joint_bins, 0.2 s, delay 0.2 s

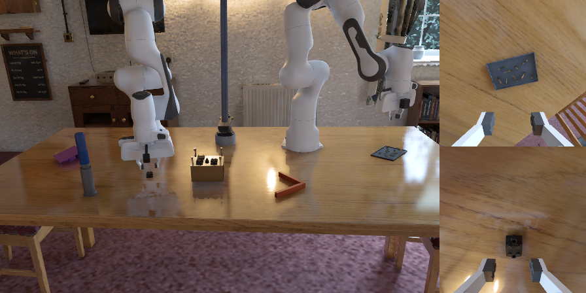R joints 23 12 -4 163 9 5 -5, 399 -261 45, 0 0 -100, 26 -97 0, 43. L joints -41 -15 -39 161 -18 32 -28, 144 719 166, 0 0 -100, -59 81 0, 46. Camera 1678 177 585, -93 -12 -34, -11 99 -4

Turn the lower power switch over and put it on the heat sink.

125 133 131 127 130 124 126 137 128 128 128 128 128 128 128 146
